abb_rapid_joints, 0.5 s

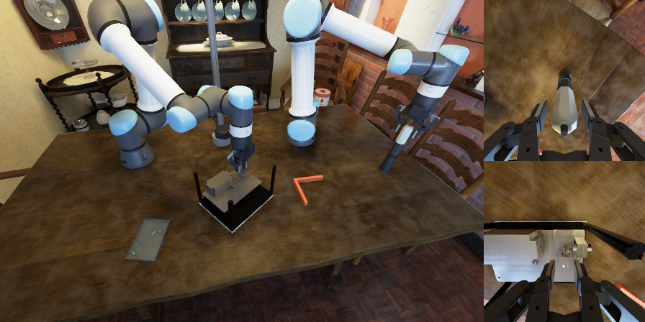R joints 44 12 111 124 91 9, 347 34 887, 1 0 -100, -56 83 -1, 29. L joints -60 -10 118 108 90 -120, 378 697 978, 0 -1 -100, 87 50 0, 53. Camera 957 -89 1446, -74 15 -66, 20 98 0
T_ROB_R: MoveAbsJ [43.5,12.1,110.8,123.6,90.6,9.2], vmax, fine, tool0;
T_ROB_R: g_MoveTo 29.4;
T_ROB_L: MoveAbsJ [-59.8,-9.7,118.1,108.0,89.9,-119.8], vmax, fine, tool0;
T_ROB_L: g_MoveTo 52.6;

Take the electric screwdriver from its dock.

T_ROB_R: MoveAbsJ [37.5,10.8,107.2,118.8,90.3,-10.9], vmax, fine, tool0;
T_ROB_R: g_MoveTo 10.7;
T_ROB_L: MoveAbsJ [-59.8,-8.8,120.2,111.0,89.9,-119.8], vmax, fine, tool0;
T_ROB_L: g_MoveTo 17.0;
